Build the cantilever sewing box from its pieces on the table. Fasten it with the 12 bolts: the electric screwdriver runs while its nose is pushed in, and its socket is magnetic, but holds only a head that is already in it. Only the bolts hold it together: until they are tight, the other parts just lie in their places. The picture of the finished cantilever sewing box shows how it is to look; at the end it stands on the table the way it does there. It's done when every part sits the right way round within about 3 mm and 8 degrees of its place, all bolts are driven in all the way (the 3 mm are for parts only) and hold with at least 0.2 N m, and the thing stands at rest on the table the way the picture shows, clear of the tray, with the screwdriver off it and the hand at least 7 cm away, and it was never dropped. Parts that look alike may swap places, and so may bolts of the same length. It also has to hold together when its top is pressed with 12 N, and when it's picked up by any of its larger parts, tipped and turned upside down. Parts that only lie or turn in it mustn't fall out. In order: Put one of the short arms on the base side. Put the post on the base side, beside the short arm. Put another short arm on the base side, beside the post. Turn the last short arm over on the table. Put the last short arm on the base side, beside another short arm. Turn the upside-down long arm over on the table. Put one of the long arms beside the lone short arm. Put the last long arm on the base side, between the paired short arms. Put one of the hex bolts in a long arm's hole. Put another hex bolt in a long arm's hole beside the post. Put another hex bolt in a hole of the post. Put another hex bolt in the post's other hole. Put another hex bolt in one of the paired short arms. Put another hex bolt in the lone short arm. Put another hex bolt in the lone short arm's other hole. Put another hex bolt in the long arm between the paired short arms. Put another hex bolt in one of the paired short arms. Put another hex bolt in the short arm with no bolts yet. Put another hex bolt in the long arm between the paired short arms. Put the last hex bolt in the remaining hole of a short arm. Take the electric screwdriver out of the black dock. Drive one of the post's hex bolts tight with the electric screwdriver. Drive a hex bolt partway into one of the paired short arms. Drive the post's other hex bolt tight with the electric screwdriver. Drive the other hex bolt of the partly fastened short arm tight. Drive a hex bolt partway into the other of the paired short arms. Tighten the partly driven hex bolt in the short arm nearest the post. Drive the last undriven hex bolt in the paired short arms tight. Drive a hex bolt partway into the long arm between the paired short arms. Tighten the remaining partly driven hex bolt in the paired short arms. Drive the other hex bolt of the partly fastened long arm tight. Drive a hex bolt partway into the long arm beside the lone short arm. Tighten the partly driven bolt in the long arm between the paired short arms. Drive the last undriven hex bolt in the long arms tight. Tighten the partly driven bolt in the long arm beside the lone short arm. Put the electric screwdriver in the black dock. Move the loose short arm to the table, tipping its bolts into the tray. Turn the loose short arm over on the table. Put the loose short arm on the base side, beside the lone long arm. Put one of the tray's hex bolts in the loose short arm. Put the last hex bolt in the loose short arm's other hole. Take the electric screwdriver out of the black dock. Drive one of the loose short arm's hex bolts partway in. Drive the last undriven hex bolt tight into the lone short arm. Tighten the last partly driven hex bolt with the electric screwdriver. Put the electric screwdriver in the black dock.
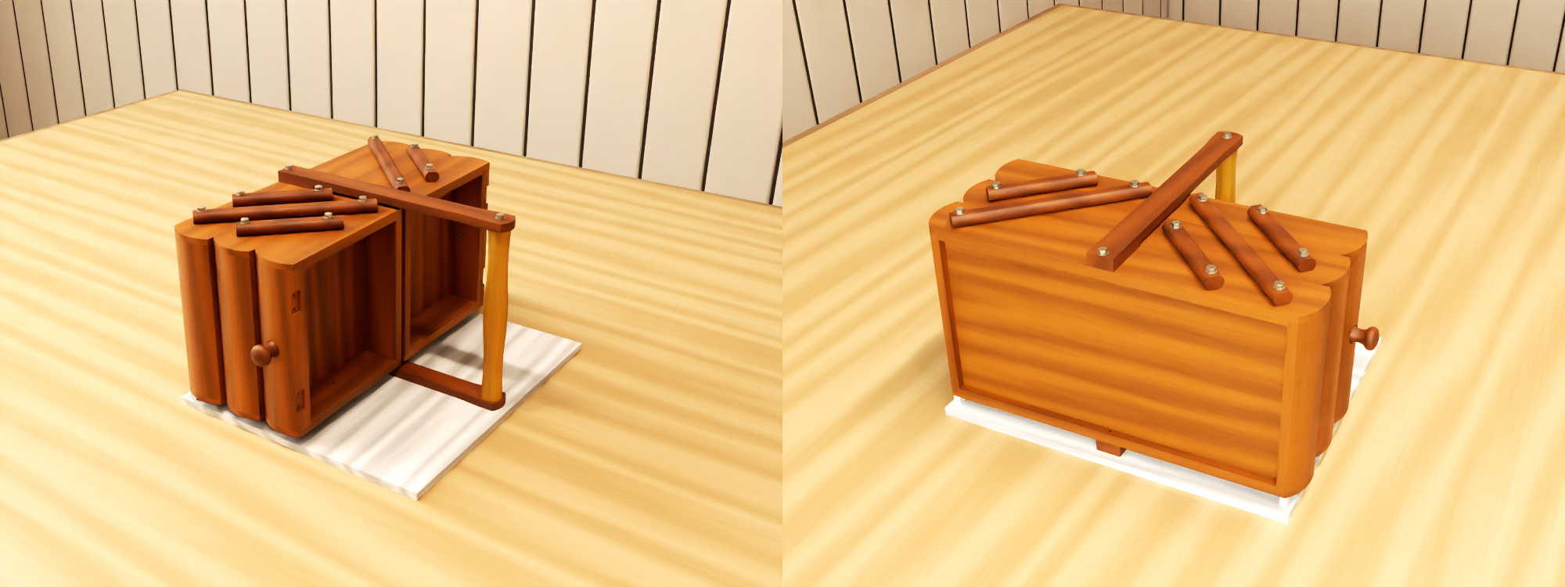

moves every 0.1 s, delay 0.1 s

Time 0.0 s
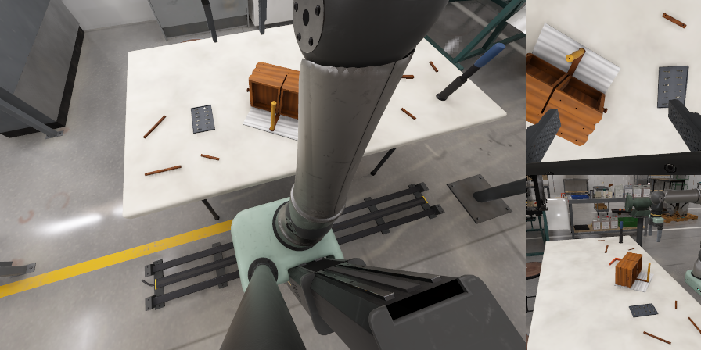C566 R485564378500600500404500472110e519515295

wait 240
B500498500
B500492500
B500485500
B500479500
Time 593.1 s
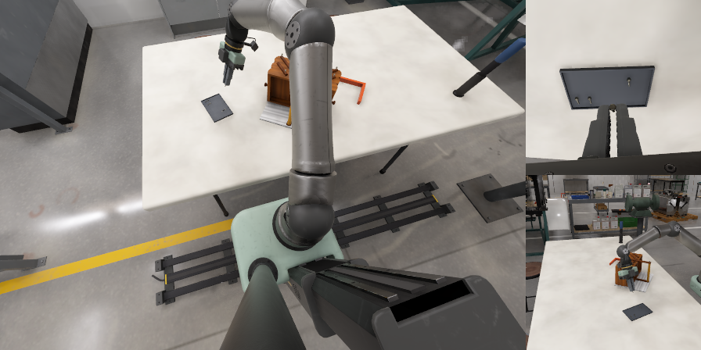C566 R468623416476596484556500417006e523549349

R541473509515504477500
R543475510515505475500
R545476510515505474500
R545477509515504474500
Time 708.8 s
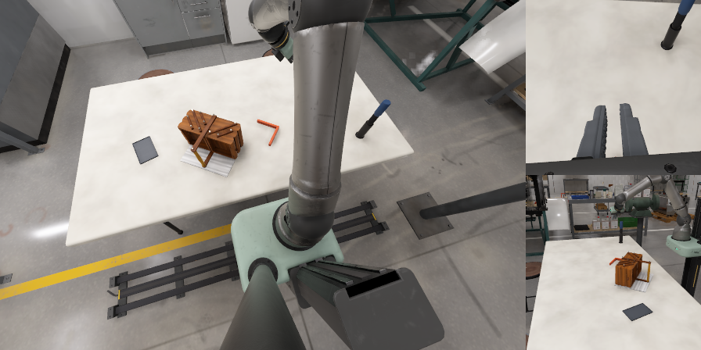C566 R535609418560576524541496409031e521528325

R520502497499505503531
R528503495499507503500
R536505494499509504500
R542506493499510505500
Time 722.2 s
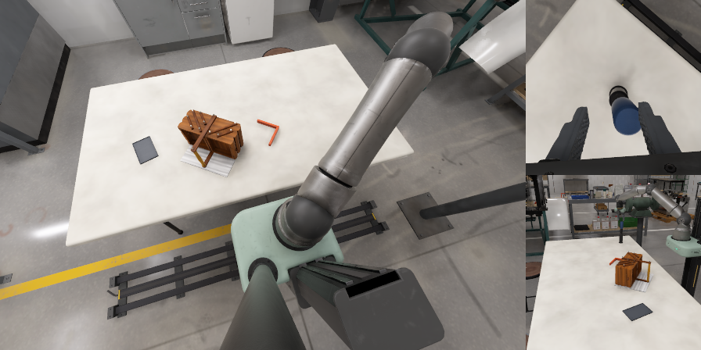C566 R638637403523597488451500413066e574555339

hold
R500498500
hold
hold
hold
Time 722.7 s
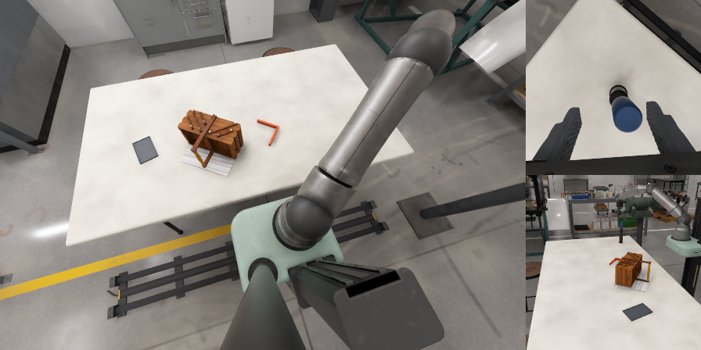C566 R638635403523597488451500413066e574554339

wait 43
R500500500500500500496
R499501499501500499500
R497502497502500498500
R495501496502500498500
R495501496502500498500
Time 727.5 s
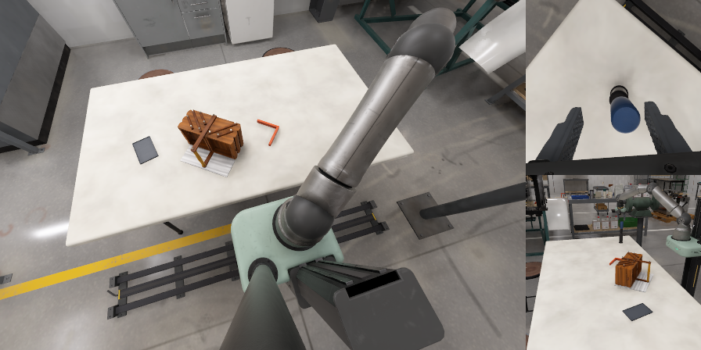C566 R636636401525596490451504413062e573551337

R495501497502500497500
R495501497
R496500498501500498500
R499501497
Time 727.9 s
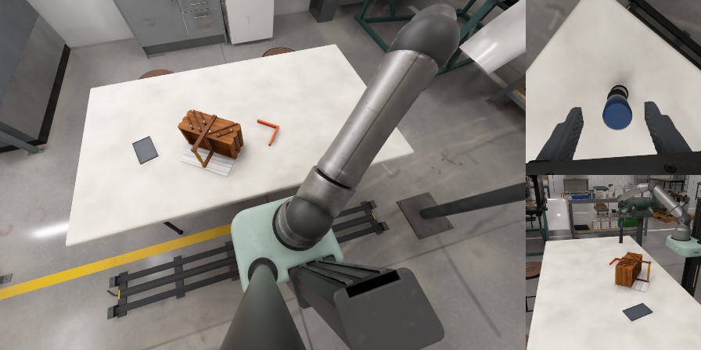C566 R635636400528596492451507413062e570548336

R499501498
R500502500500500500496
R500506501
R500512501
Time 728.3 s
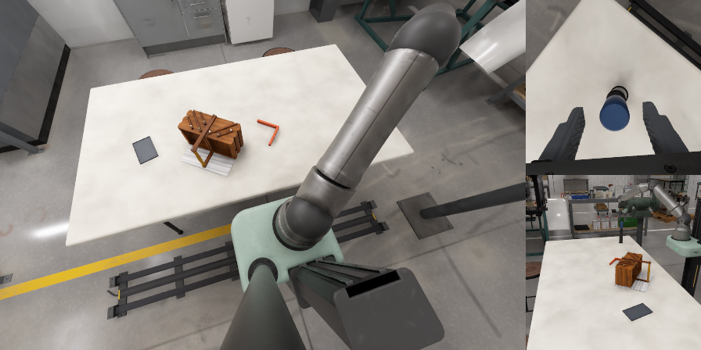C566 R634638400529596492451508413058e570548336

R501518500
R502523500
R502525501
R502524501
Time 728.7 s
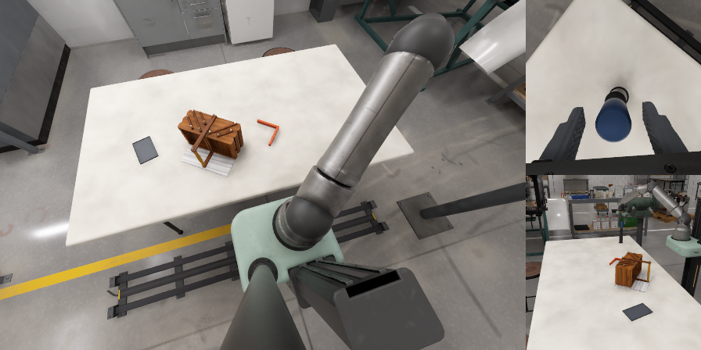C566 R635647400529596492451507413058e571552338

R501523501
R501520500
R500517500
R500512500
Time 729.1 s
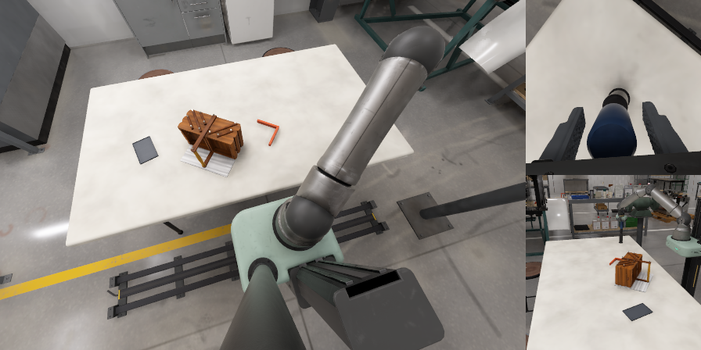C566 R635656400528596492451507413058e573556341

R500507501
hold
R500500500
hold
hold
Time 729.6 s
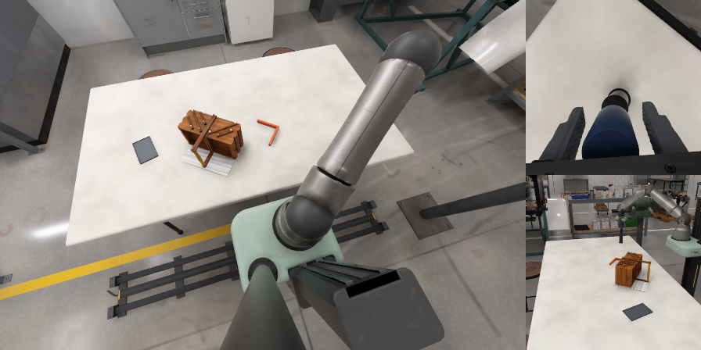C566 R636658400529596492451507413058e573557341

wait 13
R500500500500500500460
R500500500500500500460
R500500500500500500460
R500500500500500500490
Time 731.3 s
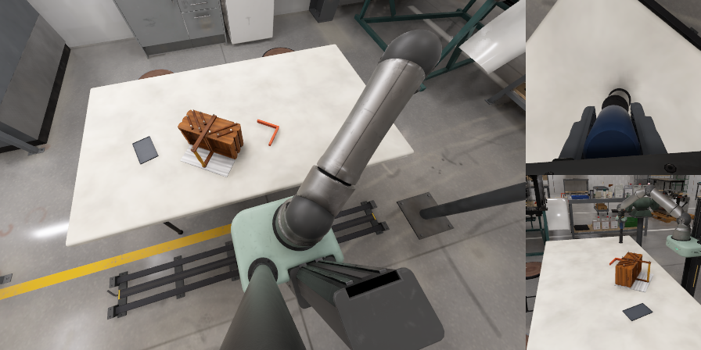C566 R636658400529596492451508413034e573557341

R500500500500500500490
R500500500500500500490
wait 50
R500499500
R500493500
R499484499
R499474499
R499469498
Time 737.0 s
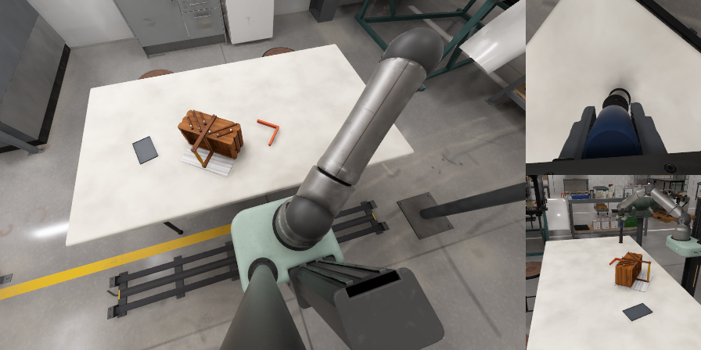C566 R635653400528596492451507413034e572554340

R499467498
R497466498
R497466498
R498465499
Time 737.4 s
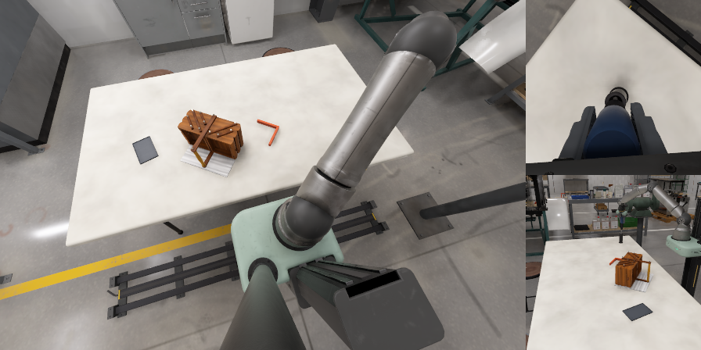C566 R634637399529596492451508413034e570547335

R501463501499500501500
R503461503498500502500
R504462503498500503500
R504464504498500503500
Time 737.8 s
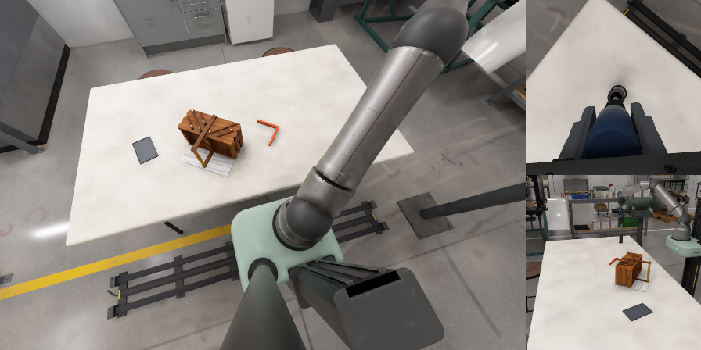C566 R635621400526596490451504413034e570545333

R503469504
R502476503499500501500
R501481501499500501500
R501486500499500501500
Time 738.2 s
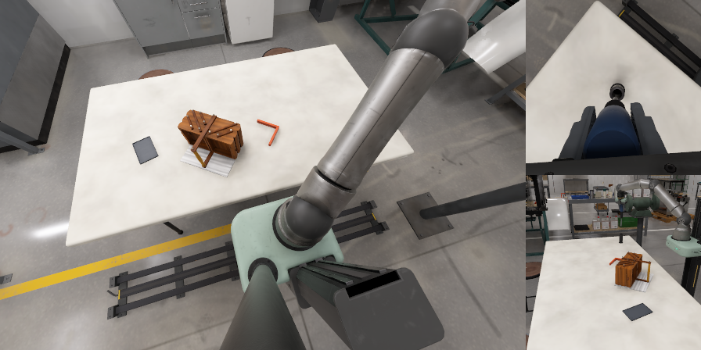C566 R636610401524597489451502413034e571547334

R501492500
hold
hold
hold
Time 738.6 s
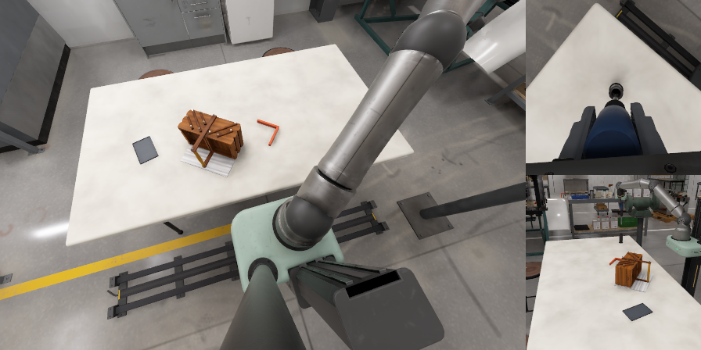C566 R636608401523597488451501413034e571547334

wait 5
B500501500
B500508500
B501519500
B501532500
B500544500
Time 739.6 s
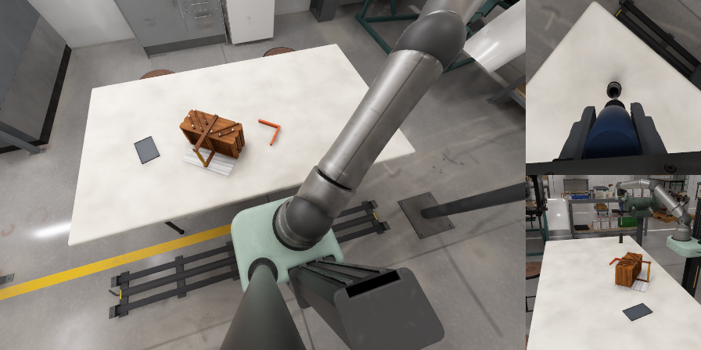C566 R636608401523597488451500413034e569548334

B500553500
B500559500
B500561500
B501562500
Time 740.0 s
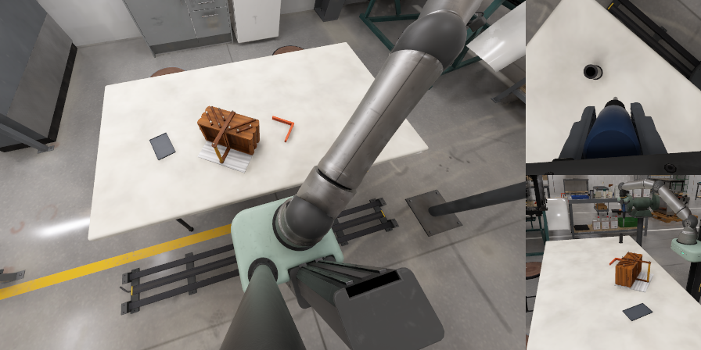C566 R636608401523597488451501413034e568547333

B501559500
B500554500
B500546500
B500536499
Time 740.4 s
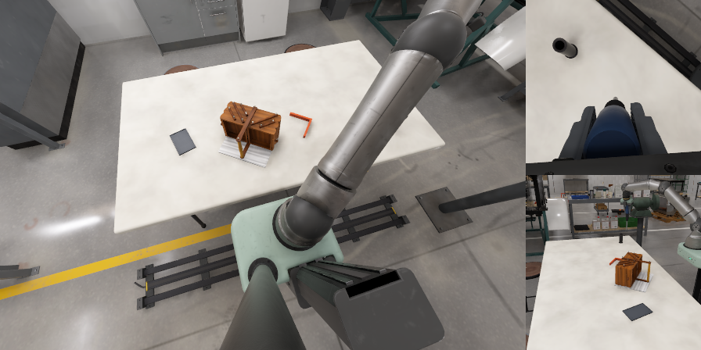C566 R637608401523597488451501413034e569547334

B500525500
B500512500
hold
hold
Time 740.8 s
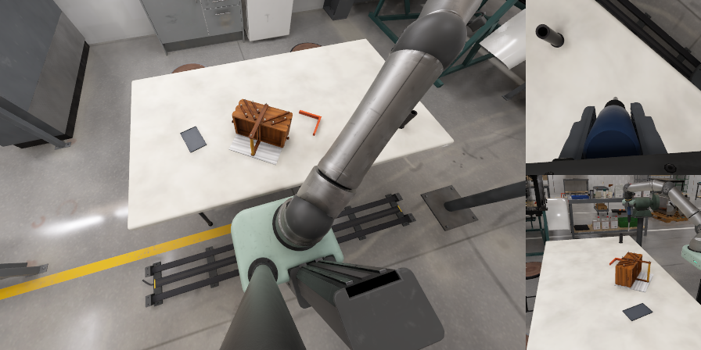C566 R637608401523597488451501413034e572547334

hold
hold
hold
hold
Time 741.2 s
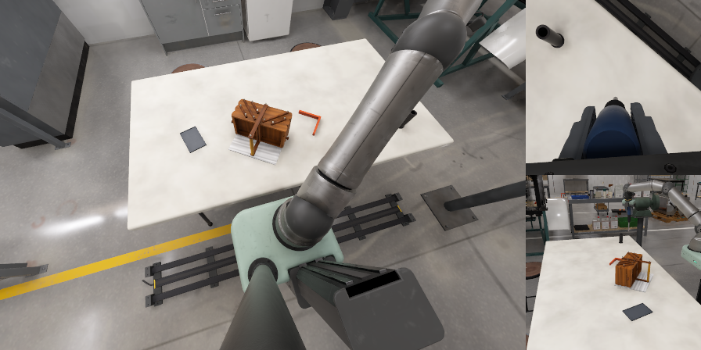C566 R636608401523597488451501413034e571547334

hold
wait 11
R496498499500502500500
R489496498500505500500
R480496497500510500500
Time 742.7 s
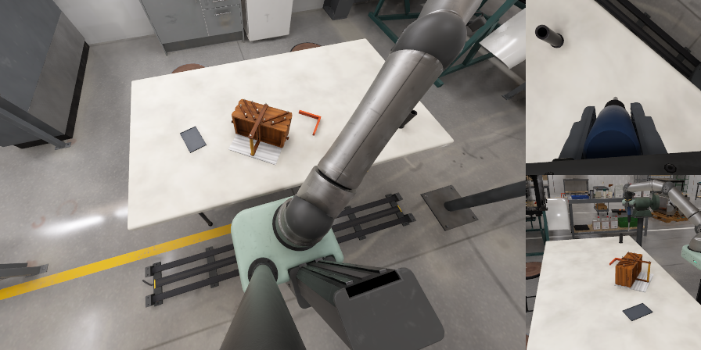C566 R635608401523597487449501414034e570546334

R471497496500515500500
R463497495500519500500
R455497494500522500500
R451497492499524501500
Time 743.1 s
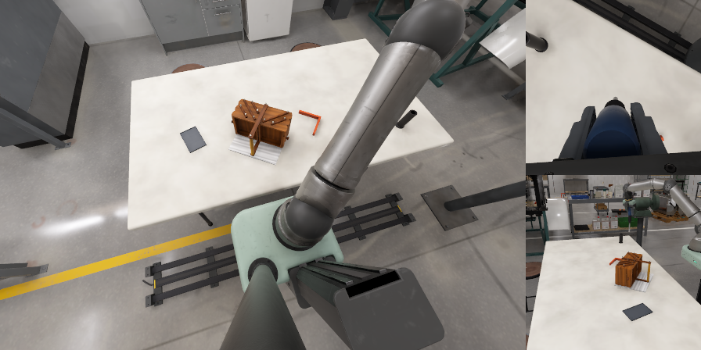C566 R622607399519597483430501429034e561540332

R450497493499525501500
R450498493500526500500
R448498494500526500500
R448498494500526501500
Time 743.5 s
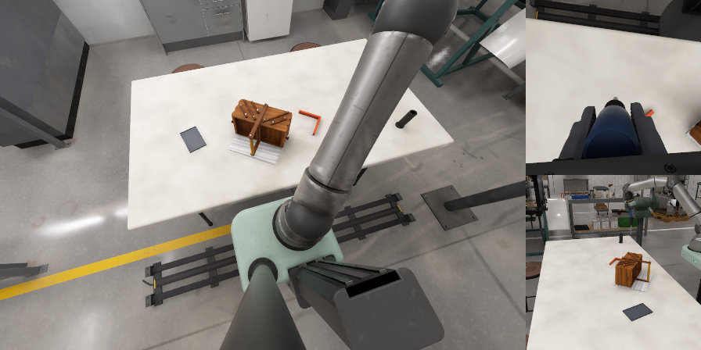C566 R599606396511597476408501461034e551534330

R450500494500526501500
R451500494500526500500
R450499495500526500500
R449499495500525501500
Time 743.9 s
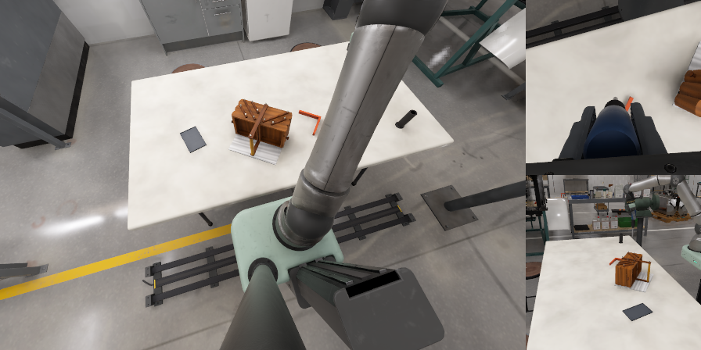C566 R577606393501597474400501499034e543529326

R449500493500525501500
R449501493500526501500
R450501495500526500500
R451502497500526500500
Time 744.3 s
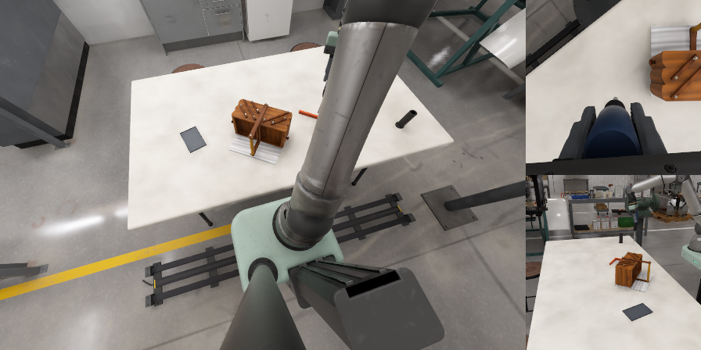C566 R555607390491597476407501538034e535525320

R450502496500526501500
R450502495500526501500
R450502495500526500500
R450501495500525500500
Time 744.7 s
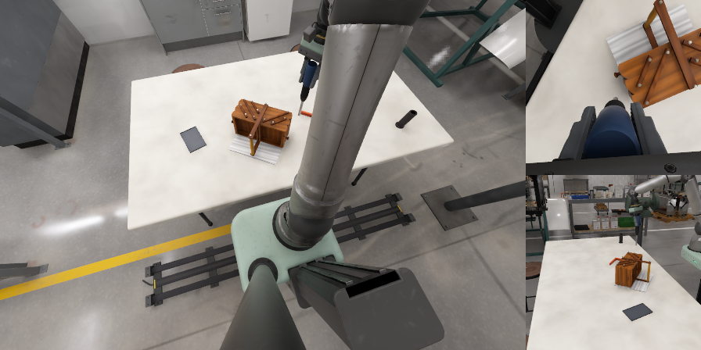C566 R530609388481597482433501574034e529521314

R451500496500525500500
R453501497500525500500
R454503497500524501500
R457503496500523501500
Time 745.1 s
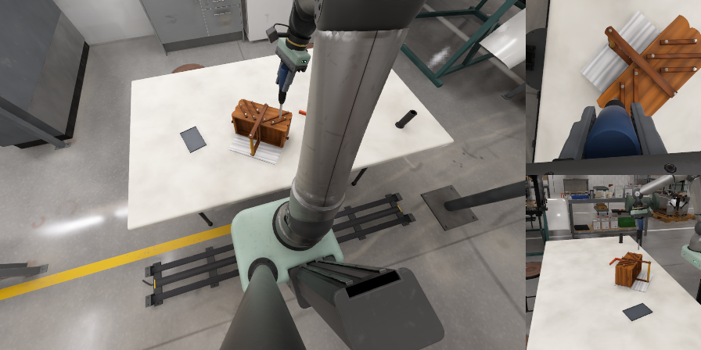C566 R509610386476597490465501594034e524519308

R462502496500520500500
R468503498500517500500
R473504498500514500500
R480504498500511500500
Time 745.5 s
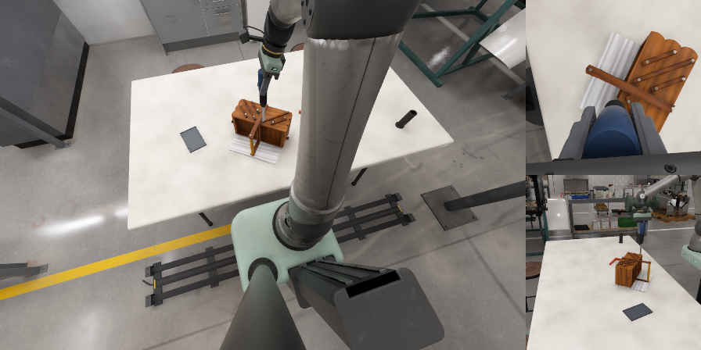C566 R494612385474597497491501600034e521518305

R486505498501507500500
R491504499501504500500
R496502500
hold
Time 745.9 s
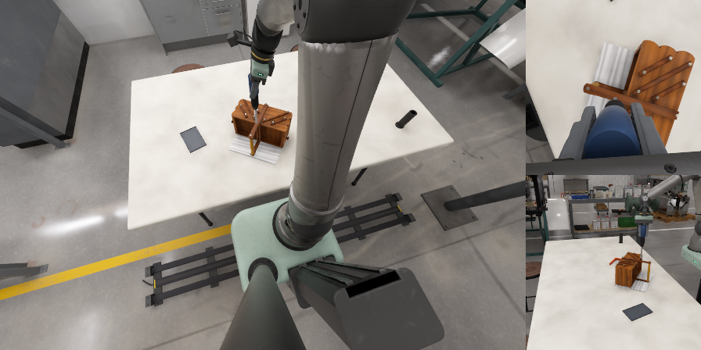C566 R490614384474597500498500600034e520518304

hold
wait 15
R500499499
R499498494
R497497488
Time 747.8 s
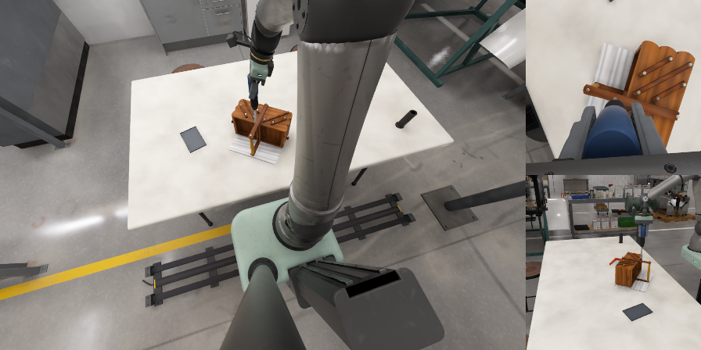C566 R490614384474597500498500600034e520518303

R496496484
R496497484
R497499486
R497500488499500500500
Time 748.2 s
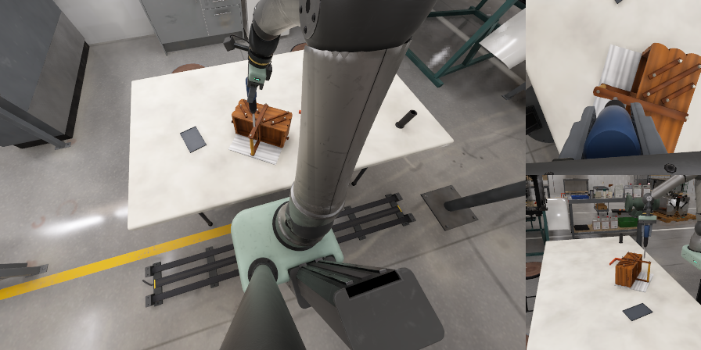C566 R488613377474597500498500600034e521516298

R497501490
R497501492
R498501494
R499502496
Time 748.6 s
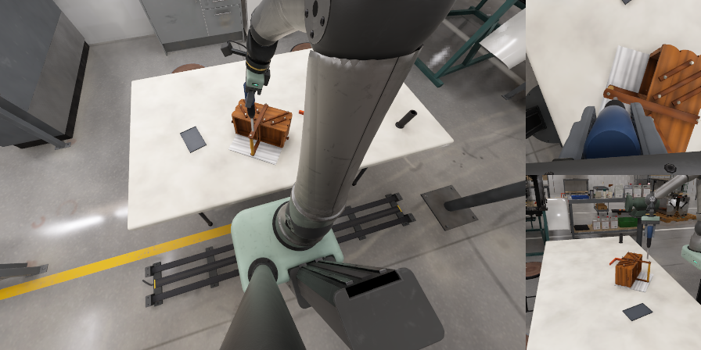C566 R487614373474597499498501600034e522515296

R500502498
R500501499
hold
hold
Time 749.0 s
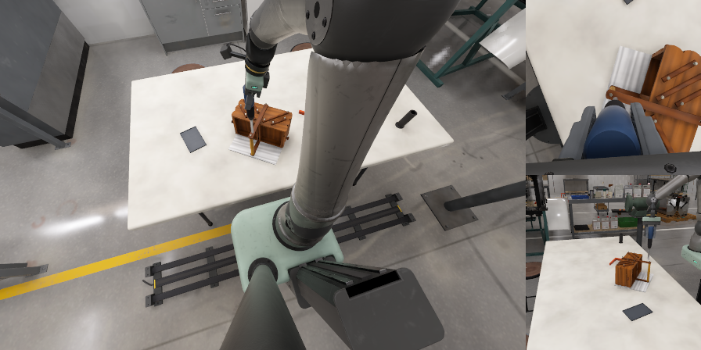C566 R486615372474597499498501600034e521515296

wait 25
R499500498
R497500497
R497500497
R497500497
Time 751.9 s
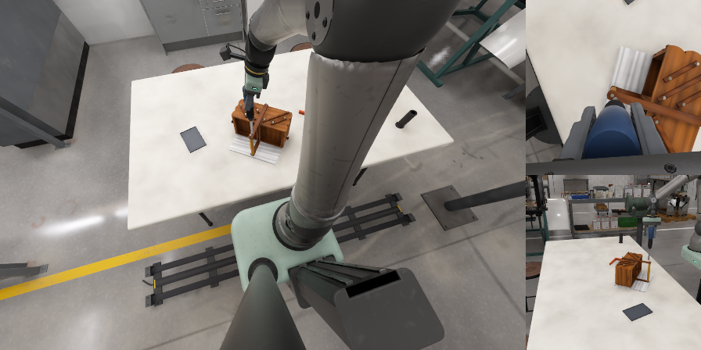C566 R486615372474597499498501600034e521515295

R497500497
R498500498
R499500498
hold
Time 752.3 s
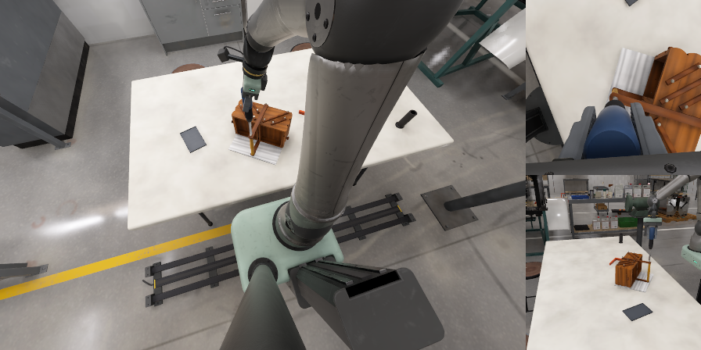C566 R485616371474597499498501600034e521515295

R499499499
hold
hold
hold
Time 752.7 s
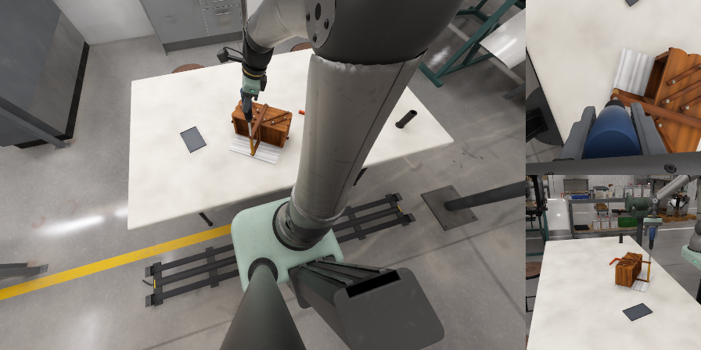C566 R484616370474597499498501600034e521515295

hold
hold
hold
hold
hold
hold
hold
hold
hold
hold
hold
hold
hold
hold
R499499500
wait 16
R500501500
R500503500e501504500
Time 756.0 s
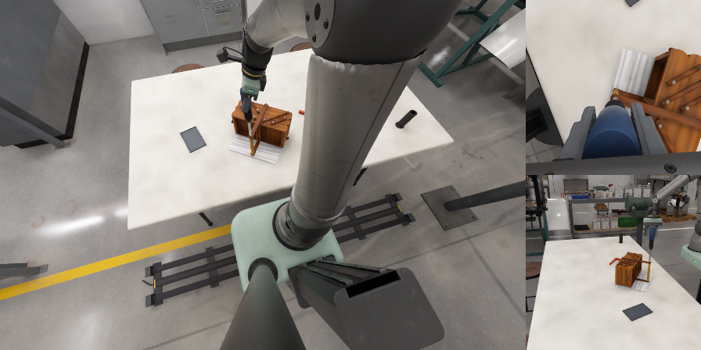C566 R484616370474597499498501600034e521515295

R500504500
R500499500
hold
hold
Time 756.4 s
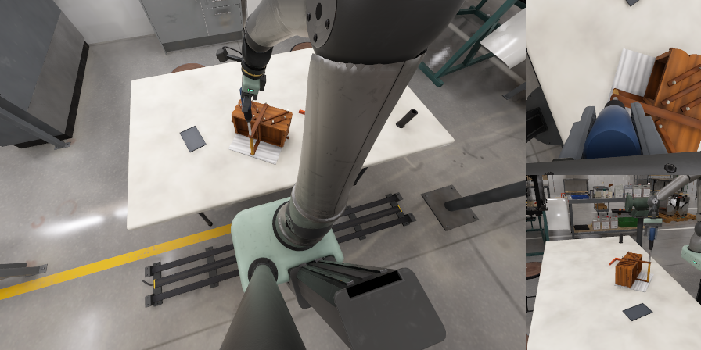C566 R484615370475597499498501600034e522515295

hold
hold
hold
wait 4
R500500500
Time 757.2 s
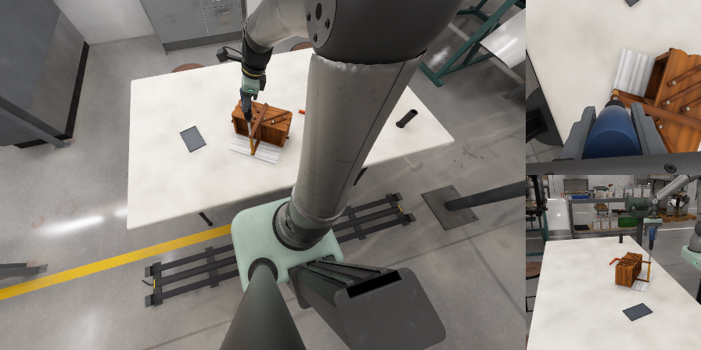C566 R484615370474597499498501600034e522515295

R500502500
R500504500
R500505500
hold
hold
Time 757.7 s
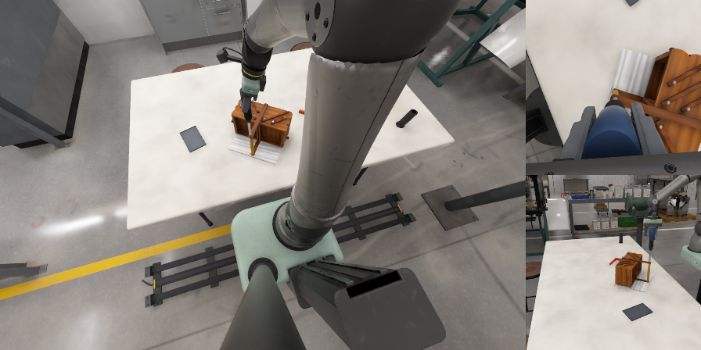C566 R484616371475597499498500600034e521515295

hold
hold
hold
hold
